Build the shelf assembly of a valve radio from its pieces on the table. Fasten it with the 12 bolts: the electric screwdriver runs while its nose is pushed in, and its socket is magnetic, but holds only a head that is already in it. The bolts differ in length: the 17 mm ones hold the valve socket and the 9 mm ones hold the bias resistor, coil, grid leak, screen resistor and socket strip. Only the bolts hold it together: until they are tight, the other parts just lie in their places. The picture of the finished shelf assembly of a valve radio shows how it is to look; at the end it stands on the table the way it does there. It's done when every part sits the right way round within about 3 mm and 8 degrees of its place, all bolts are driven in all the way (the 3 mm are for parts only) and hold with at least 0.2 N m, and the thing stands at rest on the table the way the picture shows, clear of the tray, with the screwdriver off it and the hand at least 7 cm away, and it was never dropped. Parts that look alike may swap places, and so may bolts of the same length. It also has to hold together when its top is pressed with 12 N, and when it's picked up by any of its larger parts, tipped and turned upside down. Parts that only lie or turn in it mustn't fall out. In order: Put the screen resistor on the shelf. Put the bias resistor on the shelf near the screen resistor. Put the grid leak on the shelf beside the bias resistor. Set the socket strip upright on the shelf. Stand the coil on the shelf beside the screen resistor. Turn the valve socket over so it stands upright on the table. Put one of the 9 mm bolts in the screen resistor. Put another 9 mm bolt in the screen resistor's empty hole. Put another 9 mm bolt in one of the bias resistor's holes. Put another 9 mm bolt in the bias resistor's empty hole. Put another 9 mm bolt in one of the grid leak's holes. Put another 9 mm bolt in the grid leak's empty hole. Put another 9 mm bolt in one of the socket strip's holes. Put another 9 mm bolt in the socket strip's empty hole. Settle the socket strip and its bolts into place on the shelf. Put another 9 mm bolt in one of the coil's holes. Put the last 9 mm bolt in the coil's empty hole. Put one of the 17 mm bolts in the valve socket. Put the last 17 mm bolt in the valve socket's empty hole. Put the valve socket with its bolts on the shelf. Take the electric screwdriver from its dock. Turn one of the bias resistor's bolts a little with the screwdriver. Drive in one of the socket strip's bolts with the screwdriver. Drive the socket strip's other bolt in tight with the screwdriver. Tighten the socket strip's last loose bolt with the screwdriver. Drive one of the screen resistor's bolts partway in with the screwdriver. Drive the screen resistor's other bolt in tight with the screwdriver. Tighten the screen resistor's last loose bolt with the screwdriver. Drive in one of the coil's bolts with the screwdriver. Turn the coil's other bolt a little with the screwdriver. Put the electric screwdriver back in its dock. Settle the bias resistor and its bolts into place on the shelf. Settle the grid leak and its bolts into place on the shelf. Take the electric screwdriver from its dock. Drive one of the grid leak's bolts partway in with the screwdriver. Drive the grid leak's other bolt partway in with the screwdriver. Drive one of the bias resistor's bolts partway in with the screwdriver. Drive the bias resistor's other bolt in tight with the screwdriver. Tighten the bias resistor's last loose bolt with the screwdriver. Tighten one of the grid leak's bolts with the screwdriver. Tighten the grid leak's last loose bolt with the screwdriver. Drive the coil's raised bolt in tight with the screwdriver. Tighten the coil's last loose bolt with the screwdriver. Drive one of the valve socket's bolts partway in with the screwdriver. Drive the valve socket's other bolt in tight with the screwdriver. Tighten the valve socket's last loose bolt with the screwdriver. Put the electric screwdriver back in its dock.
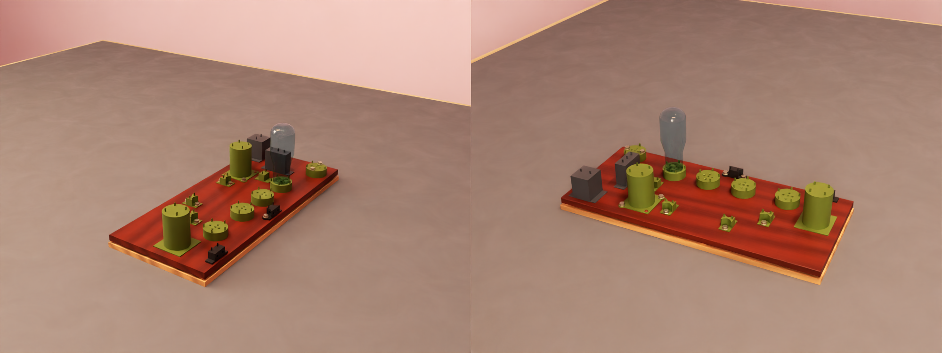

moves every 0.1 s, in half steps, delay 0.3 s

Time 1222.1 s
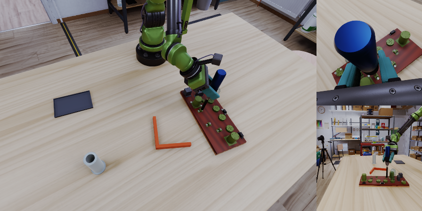C555 R560612346576565493490500400037e508521406

hold
hold
hold
hold
hold
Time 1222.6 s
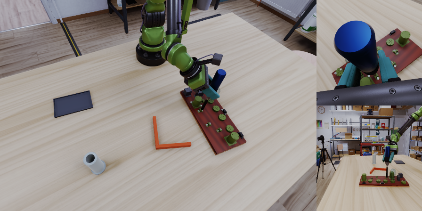C555 R560612346576565493490500400037e508521406

hold
hold
hold
hold
hold
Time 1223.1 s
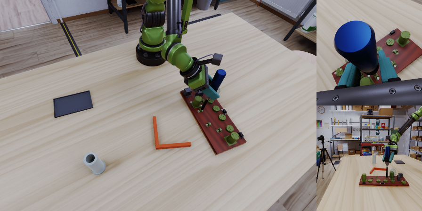C555 R560612346576565493490500400037e508521406

hold
hold
hold
hold
hold
